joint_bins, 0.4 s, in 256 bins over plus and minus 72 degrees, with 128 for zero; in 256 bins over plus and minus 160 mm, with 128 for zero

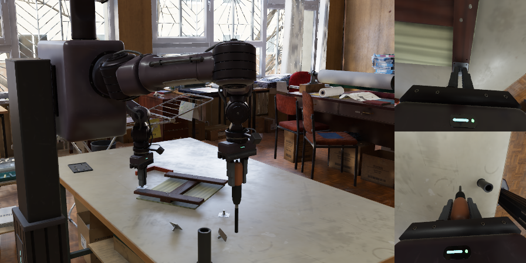R joints 109 64 -119 120 -76 0 52, 398 -279 239, 1 -1 -100, -100 -4 -1, 34. L joints 78 64 -117 103 -53 -13 -114, 382 325 65, 0 0 -100, -86 -51 0, 9. Torso joints 817. Base. Camera -374 -1238 651, 54 82 -21, 83 -55 0

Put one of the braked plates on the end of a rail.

128 128 128 128 128 128 128 0 127 126 128 127 129 128 129 0 128 128 128 128
